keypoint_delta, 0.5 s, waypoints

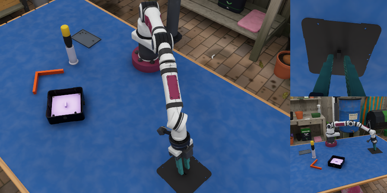R 139 933 441, 17 97 -19, 75 0 67, 22. Camera 961, 0 77 64, 100 0 0

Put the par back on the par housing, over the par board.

R501508501502500501496501495
